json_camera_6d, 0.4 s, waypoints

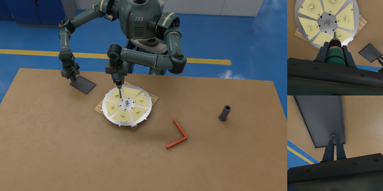R -452 -100 1515, -1 61 80, -50 68 -53, 8. L -136 -79 1277, 0 61 79, -99 -13 10, 36. Base. Camera 1173, 0 -61 -80
{"right": {"position": [-0.452, -0.100, 1.515], "rotation": [0.864, 0.405, -0.301, -0.504, 0.685, -0.527], "gripper": 0.008}, "left": {"position": [-0.136, -0.079, 1.277], "rotation": [-0.160, 0.782, -0.602, -0.987, -0.125, 0.100], "gripper": 0.036}, "base": [0.000, 0.000, 0.000]}

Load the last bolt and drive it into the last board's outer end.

{"right": {"position": [-0.449, -0.094, 1.521], "rotation": [0.871, 0.388, -0.301, -0.491, 0.689, -0.533], "gripper": 0.009}, "left": {"position": [-0.136, -0.078, 1.279], "rotation": [-0.160, 0.782, -0.602, -0.987, -0.125, 0.100], "gripper": 0.022}, "base": [0.000, 0.000, 0.000]}
